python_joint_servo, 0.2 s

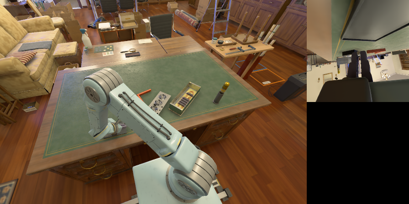R joints -37 56 12 113 -91 65 -30, 451 223 806, 38 -57 -73, 83 56 -1, 6. Torso joints 540. Base. Camera 13 162 1523, 62 -20 -76, -30 -95 0
arm.servo_j([-0.647, 0.970, 0.213, 1.973, -1.582, 1.135, -0.527])
arm.gripper.move(0.006)
torso.move(0.540)
base.move(0.000, 0.000, 0.000)

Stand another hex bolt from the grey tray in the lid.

arm.servo_j([-0.458, 0.868, 0.280, 2.089, -1.532, 0.950, -0.496])
arm.gripper.move(0.000)
base.move(0.000, 0.000, 0.001)
